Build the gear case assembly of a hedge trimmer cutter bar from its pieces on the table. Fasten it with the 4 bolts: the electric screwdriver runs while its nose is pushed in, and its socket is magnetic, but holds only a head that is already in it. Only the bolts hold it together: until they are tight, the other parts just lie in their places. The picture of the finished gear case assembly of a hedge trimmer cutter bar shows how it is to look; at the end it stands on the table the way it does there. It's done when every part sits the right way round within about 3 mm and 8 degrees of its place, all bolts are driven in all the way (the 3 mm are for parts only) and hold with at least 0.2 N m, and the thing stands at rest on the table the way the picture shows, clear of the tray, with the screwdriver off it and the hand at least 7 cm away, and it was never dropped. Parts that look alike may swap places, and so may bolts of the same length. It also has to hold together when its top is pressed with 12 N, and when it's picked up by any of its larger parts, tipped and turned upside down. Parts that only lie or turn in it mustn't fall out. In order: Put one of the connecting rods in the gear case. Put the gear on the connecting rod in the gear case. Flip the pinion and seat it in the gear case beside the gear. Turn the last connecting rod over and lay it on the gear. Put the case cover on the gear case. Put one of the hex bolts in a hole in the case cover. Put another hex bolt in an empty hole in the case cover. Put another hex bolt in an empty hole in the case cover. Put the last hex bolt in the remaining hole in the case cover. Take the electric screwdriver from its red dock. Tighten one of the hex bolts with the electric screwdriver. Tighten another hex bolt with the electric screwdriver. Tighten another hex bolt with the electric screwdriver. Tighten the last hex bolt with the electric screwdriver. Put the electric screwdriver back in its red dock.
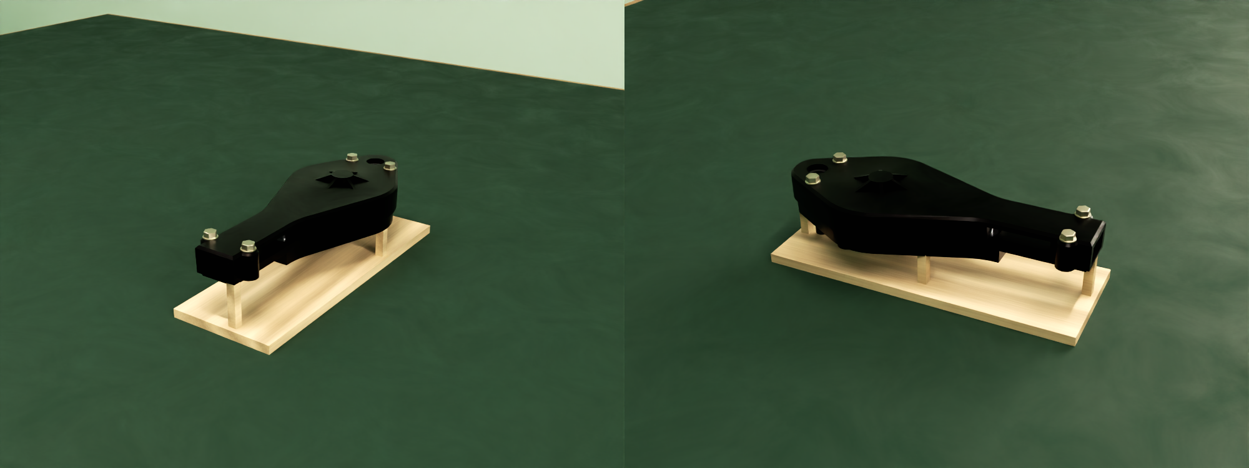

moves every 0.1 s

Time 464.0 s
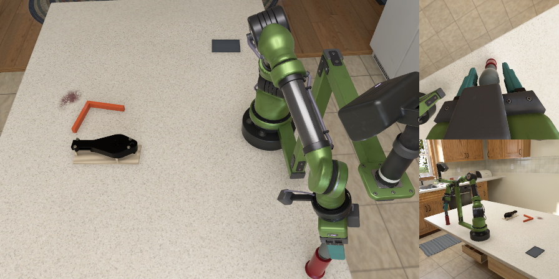C550 R568681331531595492478499402058e530603407

R493484501
R491478502
R489475502
R488474502
R489476502
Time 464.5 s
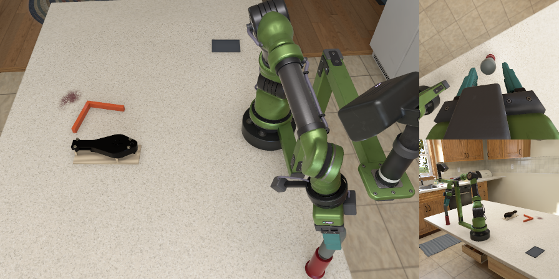C550 R563669332531595492478499402058e530600412

R492481502
R494486501
R497493501501500500500
hold
hold
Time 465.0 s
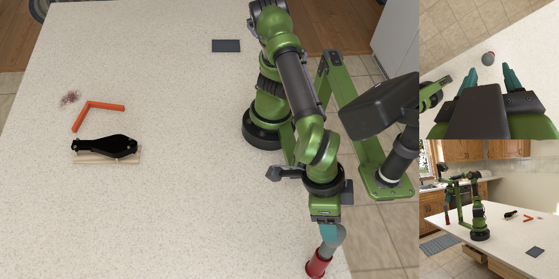C550 R560663333531595493478500402058e530599413

hold
hold
hold
hold
hold
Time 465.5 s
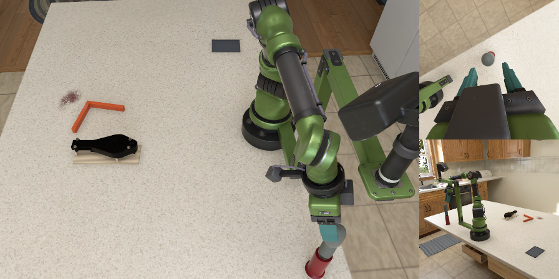C550 R560663333531595493478500402058e530599413

hold
hold
hold
hold
hold
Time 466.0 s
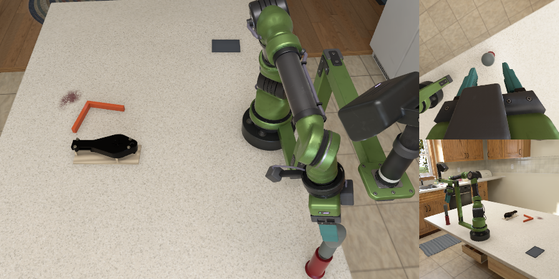C550 R560663333531595493478500402058e530599413

done
